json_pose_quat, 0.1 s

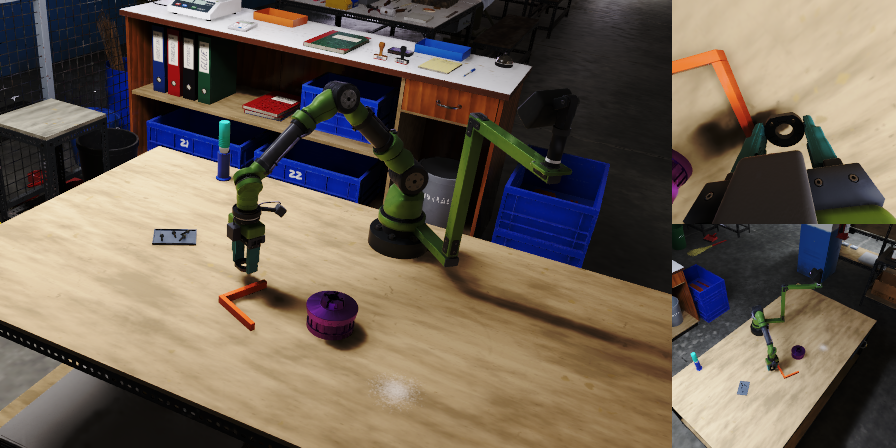R 466 80 47, -1 0 -100, 30 -95 -1, 52. Camera 853 1462 948, -36 -80 -47, -93 36 10
{"arm": {"position": [0.466, 0.080, 0.047], "rotation": [0.002, -0.988, -0.153, 0.004], "gripper": 0.052}}

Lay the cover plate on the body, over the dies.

{"arm": {"position": [0.444, 0.116, 0.072], "rotation": [0.003, -0.988, -0.154, 0.005], "gripper": 0.047}}
